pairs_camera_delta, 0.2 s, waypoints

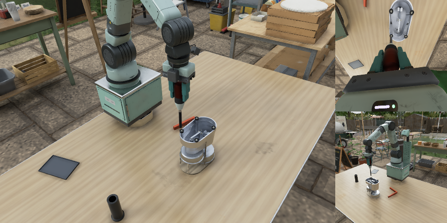R 41 -57 861, 5 78 62, 85 29 -44, 37. Camera 848, -5 -79 -62

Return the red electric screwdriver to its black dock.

position x=-54 y=+25 z=-47 rotation rx=+0.0 ry=+0.0 rz=+0.1 grip=-10
